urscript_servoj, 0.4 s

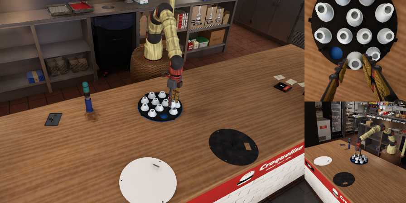R joints 17 31 23 66 0 61 -44, 703 -208 92, 0 0 -100, -45 89 0, 43. Torso joints 75. Base. Camera 1676 -887 988, -70 38 -61, 46 89 3
servoj([0.3020, 0.5328, 0.3984, 1.1494, -0.0011, 1.0572, -0.7715])
rq_move(171)
set_torso([0.075])
set_base([0.000, 0.000, 0.0000])

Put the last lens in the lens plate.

servoj([0.3796, 0.6604, 0.3500, 1.0214, -0.0023, 1.0983, -0.9065])
rq_move(212)
set_base([0.000, 0.000, 0.0001])
